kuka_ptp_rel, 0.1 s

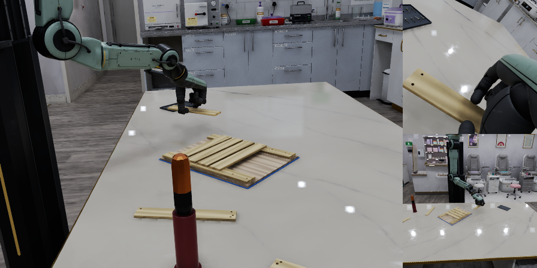R joints -39 -12 94 14 -41 -17, 375 308 67, 3 10 -99, 64 76 9, 17, tips 23 31 128, 23 81 130, 8 54 76, -13 52 68. Torso joints 819. Base. Camera 398 -1089 445, 0 95 -32, 100 -2 -5

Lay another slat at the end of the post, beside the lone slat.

PTP_REL {A1 -0.47, A2 -0.67, A3 0.44, A4 -4.51, A5 0.77, A6 6.93}
GRIP(2.0)
